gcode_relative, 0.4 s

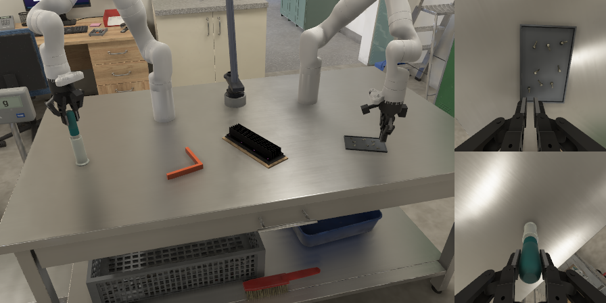R 337 -648 189, 0 0 -100, 64 -77 0, 31. L 521 429 63, -1 0 -100, -93 36 1, 10. Camera 1579 -364 778, -82 17 -54, 21 98 -2

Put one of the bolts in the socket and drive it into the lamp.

T1 G91 G1 X0.0 Y0.0 Z0.0 A0.0 B0.0 C0.0 S0.0
T2 G91 G1 X1.1 Y-1.3 Z-10.0 A0.0 B-0.2 C0.8 S10.5
